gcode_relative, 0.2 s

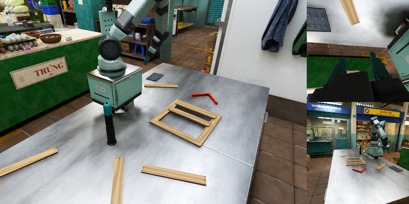R -8 322 199, -43 -16 -89, 36 -93 0, 60. Camera 711 -725 649, -45 72 -53, 84 54 2

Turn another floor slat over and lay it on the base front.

G91 G1 X-3.0 Y-2.4 Z-15.3 A2.1 B-6.2 C2.7 S61.5
